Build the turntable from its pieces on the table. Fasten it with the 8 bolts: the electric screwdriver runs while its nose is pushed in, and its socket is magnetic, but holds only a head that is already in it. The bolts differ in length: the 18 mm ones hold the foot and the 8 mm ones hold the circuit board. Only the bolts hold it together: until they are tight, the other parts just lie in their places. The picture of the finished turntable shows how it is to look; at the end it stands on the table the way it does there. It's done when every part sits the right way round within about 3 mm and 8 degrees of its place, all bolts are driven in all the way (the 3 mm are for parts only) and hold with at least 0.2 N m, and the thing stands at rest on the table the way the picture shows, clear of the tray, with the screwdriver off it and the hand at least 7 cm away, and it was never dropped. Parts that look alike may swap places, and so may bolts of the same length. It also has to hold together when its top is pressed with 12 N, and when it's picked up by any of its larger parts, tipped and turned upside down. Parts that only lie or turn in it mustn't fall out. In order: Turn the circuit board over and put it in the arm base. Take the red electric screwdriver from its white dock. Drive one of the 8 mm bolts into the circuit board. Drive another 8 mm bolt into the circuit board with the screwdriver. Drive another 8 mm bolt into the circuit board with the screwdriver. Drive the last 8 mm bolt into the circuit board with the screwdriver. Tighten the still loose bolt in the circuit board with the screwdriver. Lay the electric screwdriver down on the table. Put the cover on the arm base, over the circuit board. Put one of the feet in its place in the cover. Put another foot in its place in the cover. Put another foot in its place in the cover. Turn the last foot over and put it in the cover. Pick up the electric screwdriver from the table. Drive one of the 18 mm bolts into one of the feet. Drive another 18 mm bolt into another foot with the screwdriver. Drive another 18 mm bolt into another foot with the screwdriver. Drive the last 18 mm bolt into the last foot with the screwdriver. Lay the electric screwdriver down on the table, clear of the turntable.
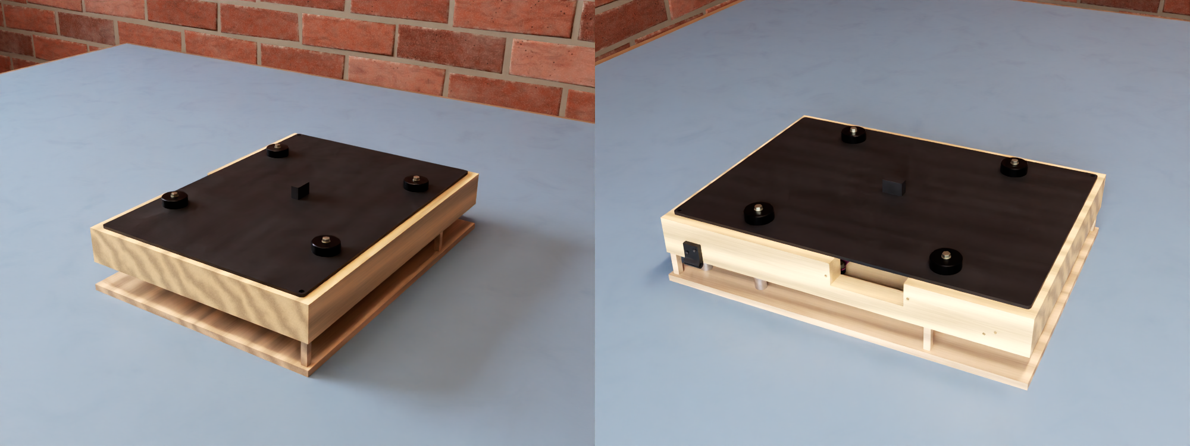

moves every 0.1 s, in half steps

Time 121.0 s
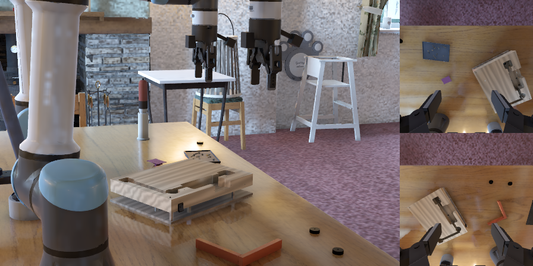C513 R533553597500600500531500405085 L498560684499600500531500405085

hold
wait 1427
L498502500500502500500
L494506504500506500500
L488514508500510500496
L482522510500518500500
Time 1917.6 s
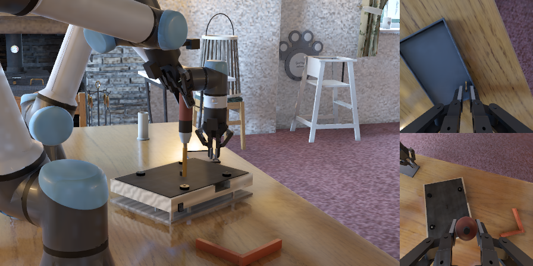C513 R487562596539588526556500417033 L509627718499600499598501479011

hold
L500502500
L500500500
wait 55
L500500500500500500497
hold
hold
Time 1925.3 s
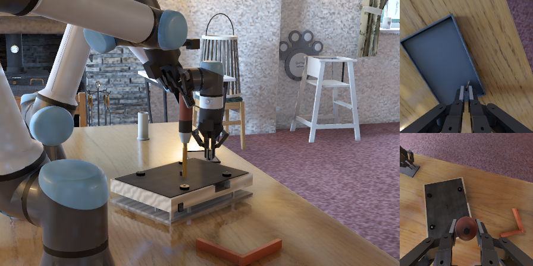C513 R487562596539588526556500417033 L505628717499600499598501479006

L500500500500500500510
hold
hold
hold
L500496500
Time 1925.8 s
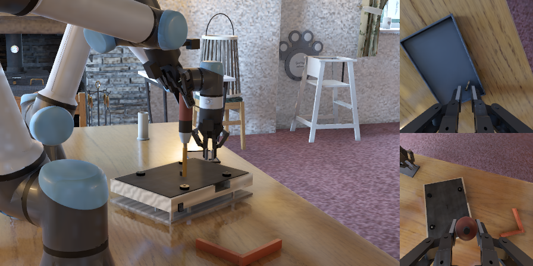C513 R487562596539588526556500417033 L505628717499600499598501479016

L500488500
L500484500
hold
hold
hold
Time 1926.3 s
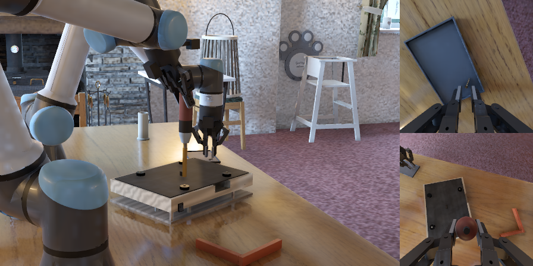C513 R487562596539588526556500417033 L505625717499600499598501479016

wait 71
L500500502500502500503
L502500502500506500500
L504502504500510500493
L504502506500516500500
L504502508500520500491
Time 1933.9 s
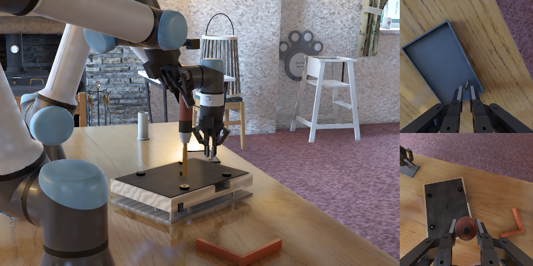C513 R487562596539588526556500417033 L506626718499600499596501473012

L504502510500524500500
L506502510500524500500
L506502508500520500500
L504502506500518500500
L502502504500512500500
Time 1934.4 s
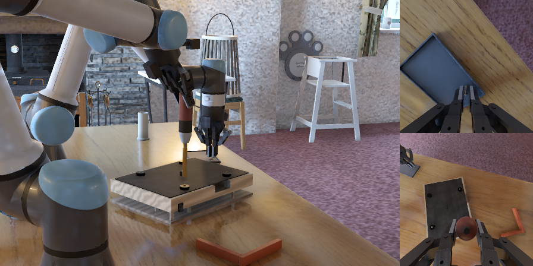C513 R487562596539588526556500417033 L507626720499600499589500454009

L502502502500506500503
L500500502500502500503
L500500502500502500503
L500500500500500500503
L500500500500500500503
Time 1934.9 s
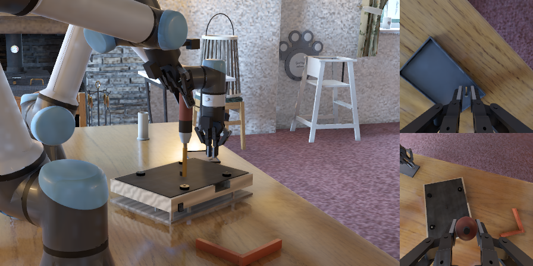C513 R487562596539588526556500417033 L507626721499600499586500449013

L500498500500500500497
hold
hold
hold
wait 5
L500504500
